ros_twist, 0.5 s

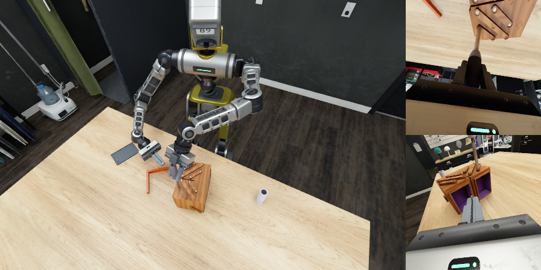R 530 -124 129, 49 85 -22, 87 -50 -1, 2. L 644 8 270, 52 -18 -83, 34 94 0, 29. Base. Camera 969 240 1000, -60 -18 -78, -25 97 -3

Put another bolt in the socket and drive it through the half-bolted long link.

right_twist: {linear: {x: 0.004, y: 0.071, z: 0.075}, angular: {x: 0.20, y: -0.13, z: 0.00}}
right_gripper: {position: 0.000}
left_twist: {linear: {x: 0.000, y: 0.001, z: -0.001}, angular: {x: 0.00, y: 0.00, z: 0.00}}
left_gripper: {position: 0.020}
cmd_vel: {linear: {x: 0.000, y: 0.000}, angular: {z: 0.000}}
